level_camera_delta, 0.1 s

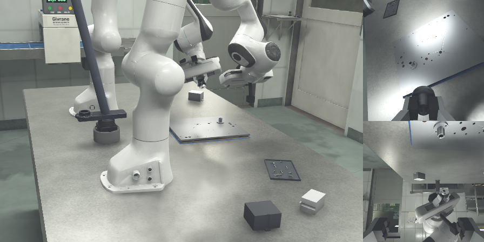R 241 393 1650, -30 60 74, -93 0 -37, 80. L 103 431 1807, 17 60 -78, -95 32 3, 12. Camera 591, 1 32 95, 100 -3 0

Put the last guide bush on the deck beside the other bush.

R500500500 L540491467495509488488
